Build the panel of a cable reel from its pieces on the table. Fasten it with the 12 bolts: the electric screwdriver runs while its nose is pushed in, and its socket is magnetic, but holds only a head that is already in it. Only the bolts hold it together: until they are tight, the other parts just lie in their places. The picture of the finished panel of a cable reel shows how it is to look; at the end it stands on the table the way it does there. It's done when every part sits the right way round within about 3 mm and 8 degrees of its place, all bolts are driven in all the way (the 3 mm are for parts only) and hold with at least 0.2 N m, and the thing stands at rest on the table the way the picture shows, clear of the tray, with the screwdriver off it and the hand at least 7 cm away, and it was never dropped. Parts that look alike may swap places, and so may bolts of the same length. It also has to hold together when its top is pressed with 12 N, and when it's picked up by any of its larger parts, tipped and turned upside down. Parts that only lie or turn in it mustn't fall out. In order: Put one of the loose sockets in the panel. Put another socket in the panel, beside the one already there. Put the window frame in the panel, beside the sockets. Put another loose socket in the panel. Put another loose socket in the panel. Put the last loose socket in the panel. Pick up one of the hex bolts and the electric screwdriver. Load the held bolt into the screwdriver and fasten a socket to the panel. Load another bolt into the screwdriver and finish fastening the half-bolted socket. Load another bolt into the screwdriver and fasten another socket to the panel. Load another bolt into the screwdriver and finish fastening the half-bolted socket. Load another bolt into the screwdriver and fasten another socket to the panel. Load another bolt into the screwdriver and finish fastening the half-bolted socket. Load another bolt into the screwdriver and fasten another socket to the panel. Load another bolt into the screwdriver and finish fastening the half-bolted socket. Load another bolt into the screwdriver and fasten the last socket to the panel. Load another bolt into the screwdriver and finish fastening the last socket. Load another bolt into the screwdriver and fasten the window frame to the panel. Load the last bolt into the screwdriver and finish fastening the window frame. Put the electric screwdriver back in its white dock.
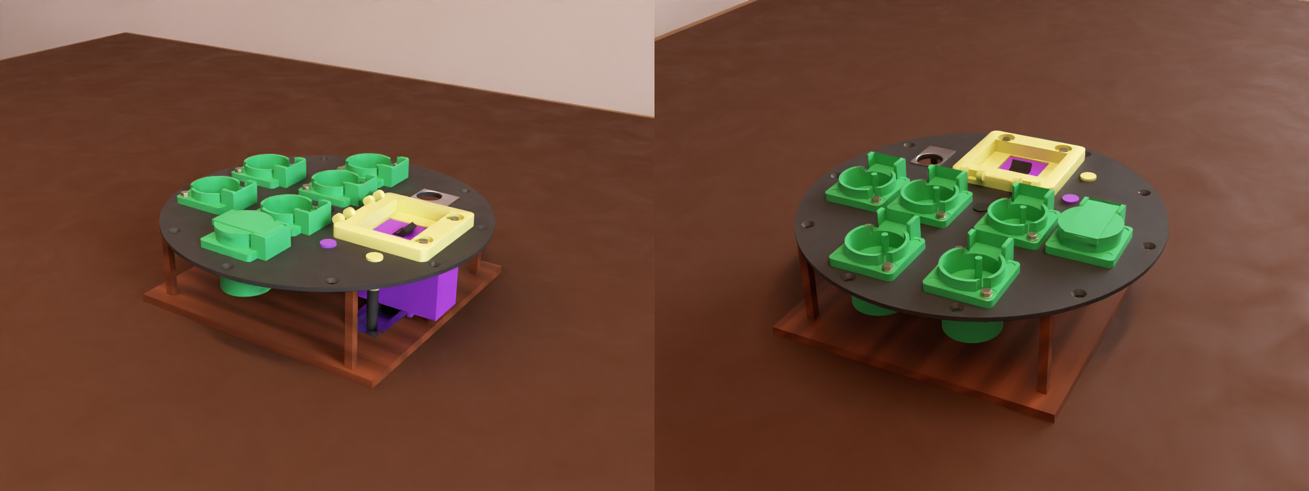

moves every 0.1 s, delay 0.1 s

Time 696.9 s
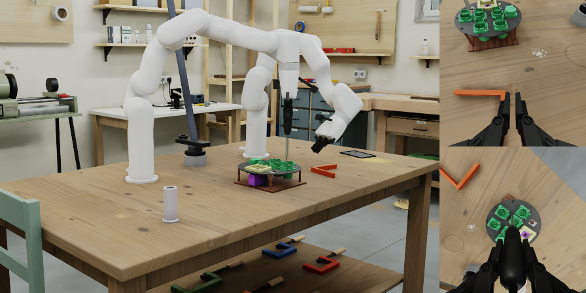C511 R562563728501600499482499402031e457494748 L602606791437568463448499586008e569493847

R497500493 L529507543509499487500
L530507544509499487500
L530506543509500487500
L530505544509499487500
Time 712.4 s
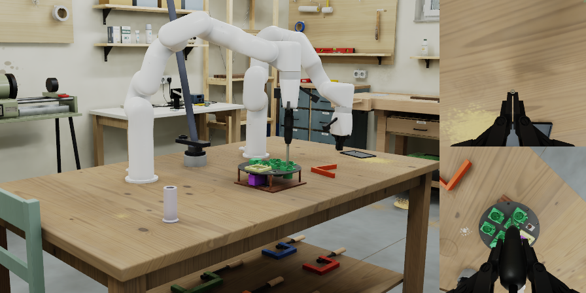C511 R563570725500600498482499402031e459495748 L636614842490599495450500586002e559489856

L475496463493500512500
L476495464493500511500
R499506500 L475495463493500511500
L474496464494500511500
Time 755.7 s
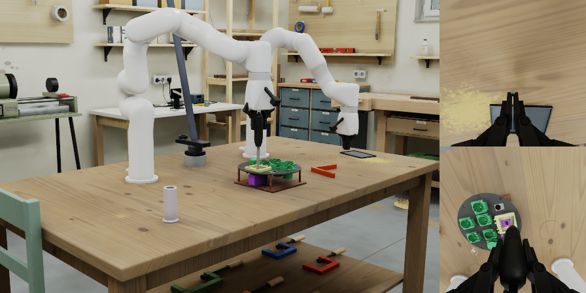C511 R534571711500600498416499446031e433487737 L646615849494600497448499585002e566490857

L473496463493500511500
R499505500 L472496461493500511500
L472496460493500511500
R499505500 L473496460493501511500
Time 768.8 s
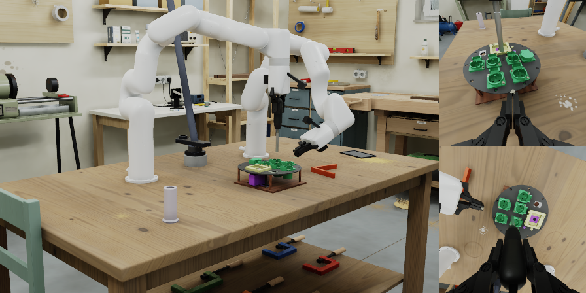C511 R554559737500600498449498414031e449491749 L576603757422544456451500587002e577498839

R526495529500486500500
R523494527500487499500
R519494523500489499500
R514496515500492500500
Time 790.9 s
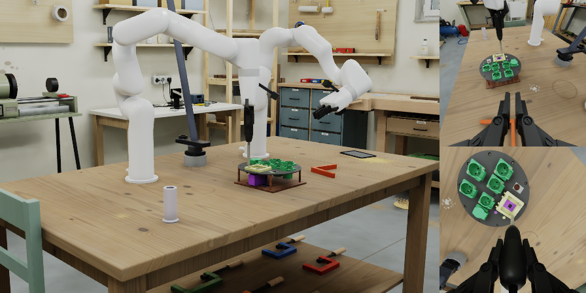C511 R526568720501600498481498402031e421488732 L599569781422544456451500587008e566491851

hold
R499501500
hold
hold
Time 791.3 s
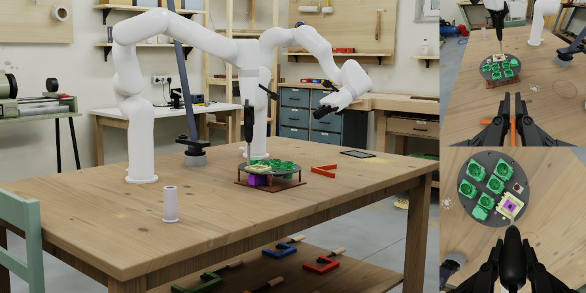C511 R526568720502600498481498402031e420488732 L599569781422544456451500587008e566491851

hold
hold
hold
hold
R500500500
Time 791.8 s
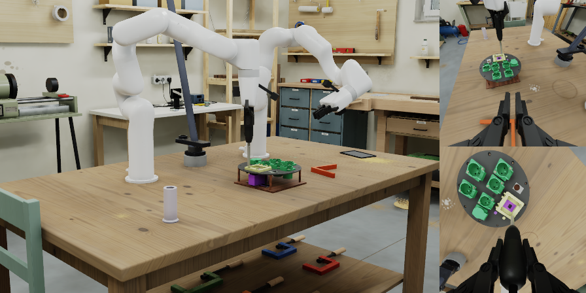C511 R526568720502600498481498402031e420488732 L599569781422544456451500587008e566491851

hold
R501501500
R501502500
R500503500
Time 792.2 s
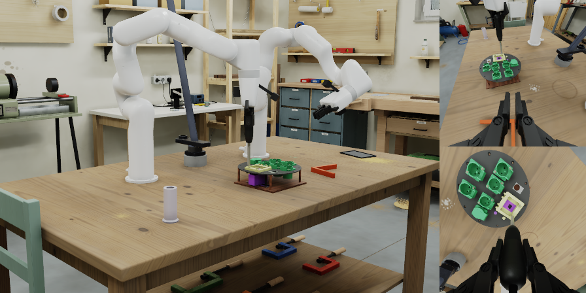C511 R526569720502600498481498402031e421488732 L599569781422544456451500587008e566491851

hold
R500502500
R500503500
R500504500
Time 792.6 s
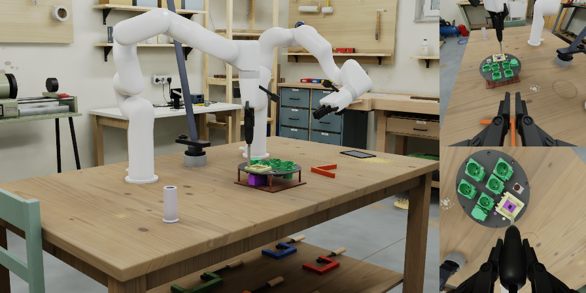C511 R527570720501600498481498402031e421488732 L599569781422544456451500587008e566491851

hold
R499504500
R499504500
hold
R499504500
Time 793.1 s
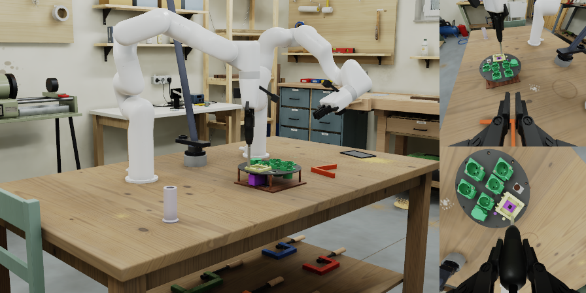C511 R527570720501600498481498402031e422488732 L599569781422544456451500587008e566491851

hold
R499505500
hold
R499505500
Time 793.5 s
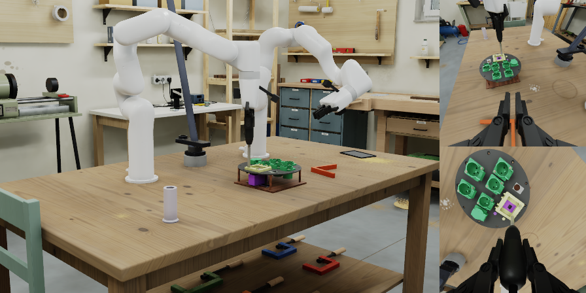C511 R527570720501600498481499402031e422488732 L599569781422544456451500587008e566491851

hold
hold
R499505500
hold
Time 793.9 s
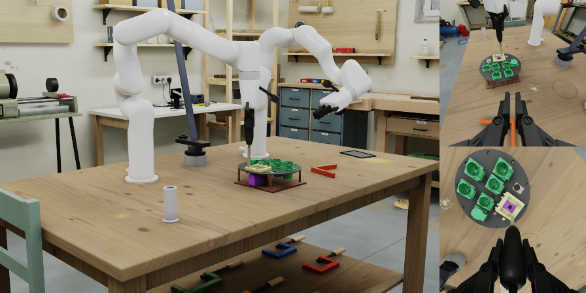C511 R527570720501600498481499402031e422488732 L599569781422544456451500587008e566491851

hold
R499505500500500500500
hold
hold
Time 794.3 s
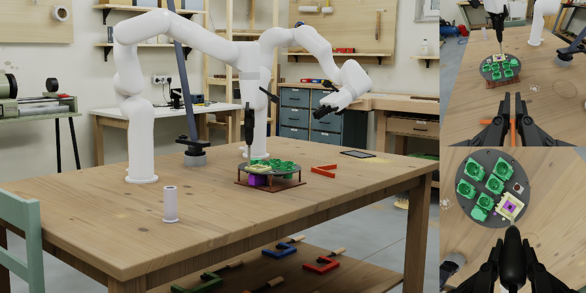C511 R527571720501600498481499402031e422488732 L599569781422544456451500587008e566491851

R499505501
R499506501
hold
hold
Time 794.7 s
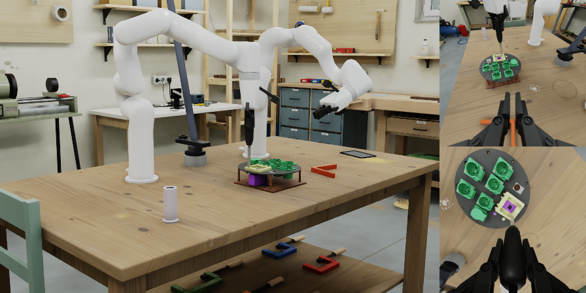C511 R527571720501600498481498402031e422487732 L599569781422544456451500587008e566491851

hold
R499506500
hold
hold
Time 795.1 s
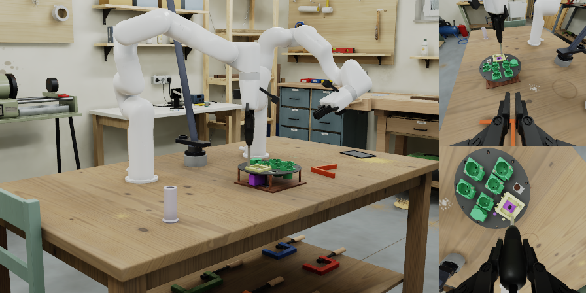C511 R527571720501600498481498402031e422487733 L599569781422544456451500587008e566491851

hold
hold
hold
R499506500
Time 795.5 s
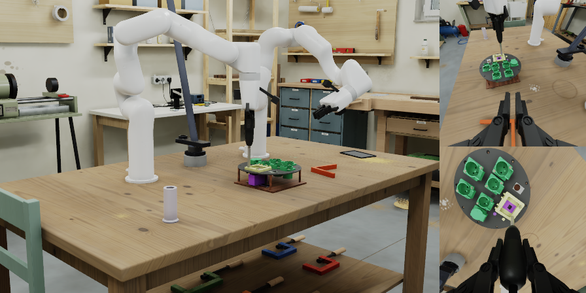C511 R527571720501600498481498402031e422487733 L599569781422544456451500587008e566491851

hold
hold
hold
hold
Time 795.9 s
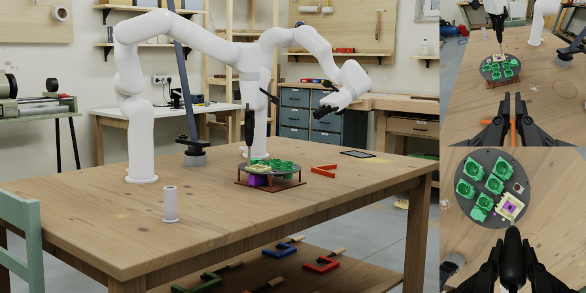C511 R527572719501600498481499402031e422487733 L599569781422544456451500587008e566491851

R499506500
hold
hold
hold
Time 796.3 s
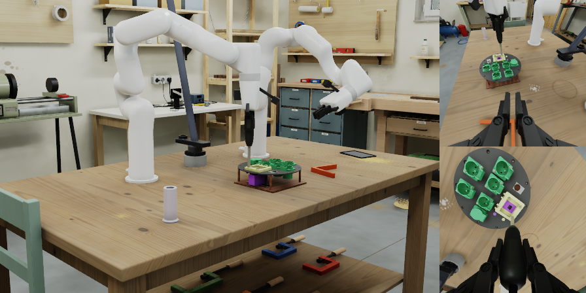C511 R527572719501600498482499402031e422487733 L599569781422544456451500587008e566491851

hold
R498505500500500500500
hold
hold
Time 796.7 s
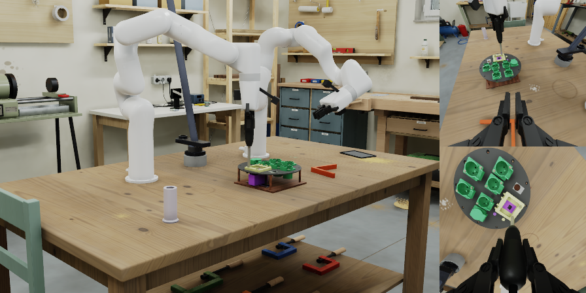C511 R527572719501600499481499402031e422487733 L599569781422544456451500587008e566491851

R499506501
hold
hold
hold
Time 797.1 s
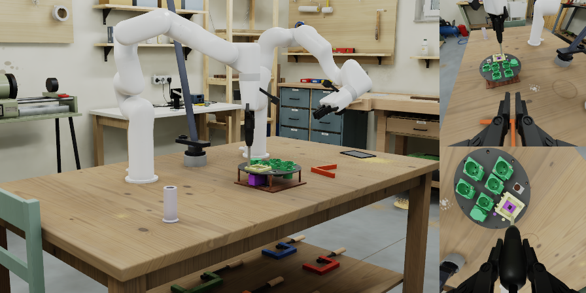C511 R527572719501600498481499402031e422487733 L599569781422544456451500587008e566491851

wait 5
R499504500
R499503500
R498502500
R498500501e497501495
R498499500500499500500
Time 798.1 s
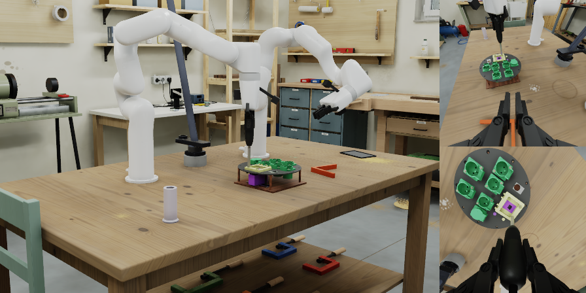C511 R527571719501600498481499402031e422487732 L599569781422544456451500587008e566491851

R499499500500497500500
R499498500500496501500
R500497500
R500494500500499501500
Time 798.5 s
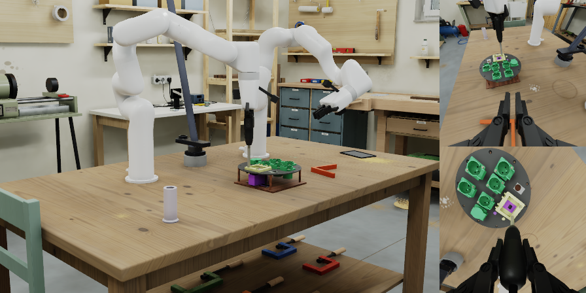C511 R526571719502600498484499401031e421488731 L599569781422544456451500587008e566491851

R500492500
R499491501
R498493501
R498493500
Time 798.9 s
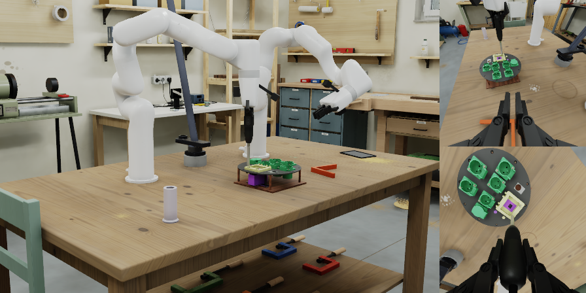C511 R526569720501600499485499401031e421488731 L599569781422544456451500587008e566491851

R497495500
R498497501
hold
hold
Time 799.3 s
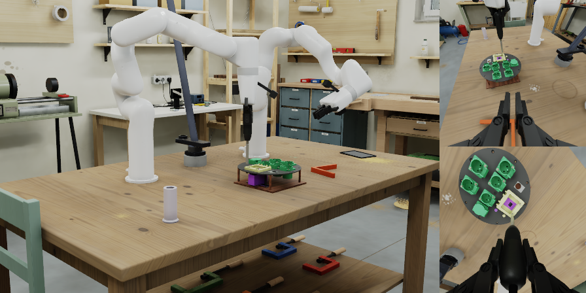C511 R525567720501600498485499401031e419488730 L599569781422544456451500587008e566491851

hold
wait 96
R499498499 L500500500500500500540
R499496498 L500500500500500500540
R496494494 L500500500500500500540
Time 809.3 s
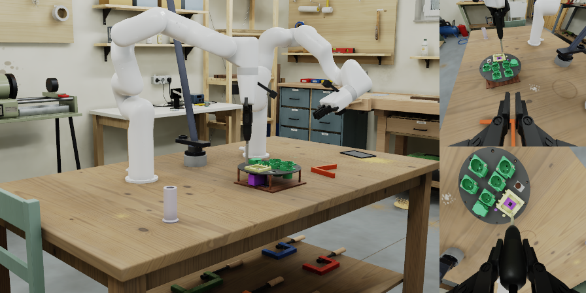C511 R525566720501600498485499401031e419488730 L599569781422544456451500587009e566491851

R493494489500501500500 L500500500500500500540
R488494481500503500500 L500500500500500500538
R484494474500503500500
R481494468500504500500
